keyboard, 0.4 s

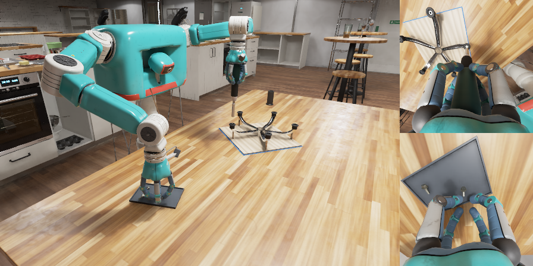R -123 478 614, 0 100 0, 14 0 -99, 22, tips 0 -18 123, 18 0 123, 0 18 123, -18 0 123. L 148 237 1058, 0 100 -1, -64 -1 -77, 25, tips 0 16 122, 16 0 122, 0 -22 122, -23 0 122. Base. Camera 512, 0 41 91, 100 0 0

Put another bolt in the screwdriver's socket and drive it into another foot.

R> d2 f3 w7 L> x15 index 0 -1 0 ring 0 -1 0
